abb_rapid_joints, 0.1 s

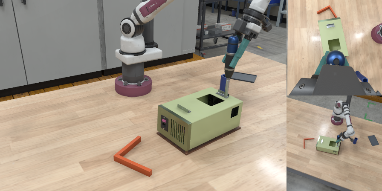R joints -27 45 54 -60 119 87, 442 133 247, -8 -41 -91, -98 17 0, 34. Camera 1120 -579 583, -78 44 -44, 49 87 0
MoveAbsJ [-27.0,45.1,53.7,-60.0,118.7,87.2], vmax, fine, tool0;
g_MoveTo 33.5;

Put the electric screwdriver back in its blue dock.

MoveAbsJ [-27.0,45.1,54.0,-59.5,118.1,87.6], vmax, fine, tool0;
g_MoveTo 0.3;
